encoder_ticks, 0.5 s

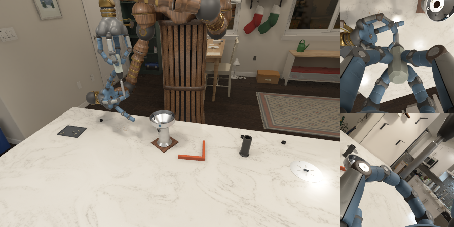R joints 88 22 -76 107 121 -71 17, 621 -211 1028, 34 91 23, 94 -34 0, 0, tips 0 -8 162, 131 0 169, 0 9 162, -131 0 169. L joints -3 107 -82 76 102 -101 5, 618 -217 1210, 5 1 -100, -23 97 -1, 27, tips 0 23 177, 21 -3 176, -4 -24 177, -25 3 178. Torso joints 290. Base. Camera 1384 189 1434, -83 -18 -53, -19 98 -5
3051,2302,1179,3261,3422,1241,2242,0,0,-8,162,131,0,169,0,9,162,-131,0,169,2014,3267,1113,2918,3207,899,2107,27,0,23,177,21,-3,176,-4,-24,177,-25,3,178,290,0,0,2048

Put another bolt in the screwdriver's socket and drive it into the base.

3052,2302,1179,3261,3422,1241,2242,0,0,-7,162,130,0,169,0,5,160,-131,0,168,2017,3269,1117,2919,3208,897,2106,12,3,1,164,-8,-1,157,-3,6,158,6,0,159,290,0,0,2048
